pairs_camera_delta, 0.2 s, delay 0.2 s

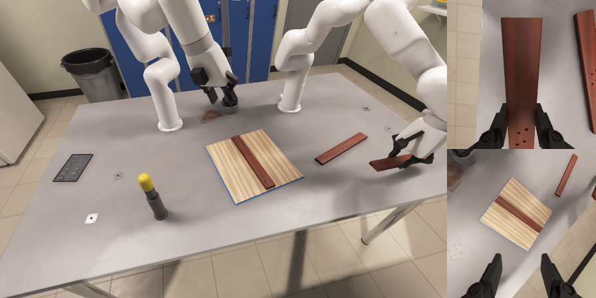R -6 -157 605, 35 60 72, 82 18 -54, 58. L 629 33 726, -15 72 67, -32 -68 66, 40. Camera 658, -2 -71 -71

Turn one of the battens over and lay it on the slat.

R: position x=+19 y=+28 z=-11 rotation rx=+14.2 ry=+23.5 rz=+9.9 grip=+1 | L: position x=-85 y=-24 z=-41 rotation rx=-0.4 ry=-22.7 rz=+7.8 grip=-10
